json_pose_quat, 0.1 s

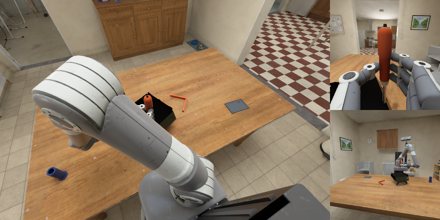R 376 39 285, 1 -100 3, -100 -2 -4, 22, tips 0 -24 175, 30 20 178, 0 21 178, -30 23 177. Base. Camera 8 125 776, 56 -26 -79, -42 -91 0
{"arm": {"position": [0.376, 0.039, 0.285], "rotation": [0.494, 0.487, -0.498, 0.520], "gripper": 0.022, "thumb": [0.000, -0.024, 0.175], "index": [0.030, 0.020, 0.178], "middle": [0.000, 0.021, 0.178], "ring": [-0.030, 0.023, 0.177]}, "base": [0.000, 0.000, 0.000]}

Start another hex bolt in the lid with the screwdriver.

{"arm": {"position": [0.376, 0.038, 0.286], "gripper": 0.007, "thumb": [0.000, -0.001, 0.166], "index": [0.030, 0.008, 0.173], "middle": [0.000, 0.008, 0.173], "ring": [-0.030, 0.011, 0.173]}}
